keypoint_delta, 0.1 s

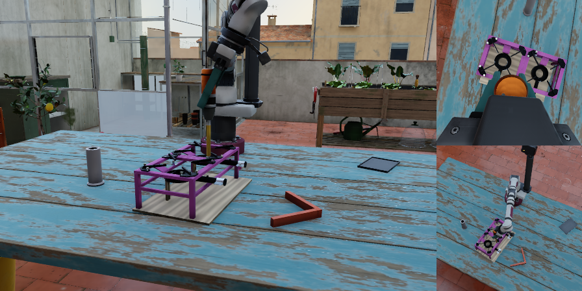R -32 109 873, -43 90 8, 17 -1 99, 35. Camera 364, 0 24 97, 100 -1 0

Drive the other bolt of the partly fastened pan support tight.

R501499501506500533495500465
